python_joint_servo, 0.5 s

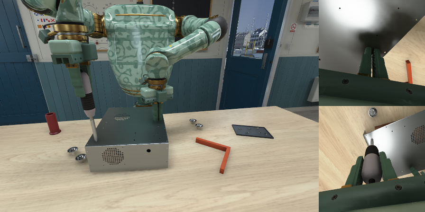R joints 106 24 -112 70 -101 93 -64, 571 -176 268, -3 1 -100, -98 22 3, 31. L joints 89 12 -111 84 108 -79 116, 462 31 120, 0 -1 -100, -32 95 -1, 5. Torso joints 368. Base. Camera 981 -32 364, -93 13 -35, 14 99 -1
right.servo_j([1.855, 0.423, -1.958, 1.215, -1.764, 1.631, -1.112])
right.gripper.move(0.031)
left.servo_j([1.548, 0.209, -1.932, 1.467, 1.880, -1.382, 2.018])
left.gripper.move(0.005)
torso.move(0.368)
base.move(0.000, 0.000, 0.000)

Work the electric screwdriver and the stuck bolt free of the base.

right.servo_j([1.868, 0.393, -1.988, 1.181, -1.755, 1.663, -1.365])
right.gripper.move(0.021)
left.servo_j([1.529, 0.204, -1.938, 1.449, 1.867, -1.372, 2.007])
left.gripper.move(0.003)
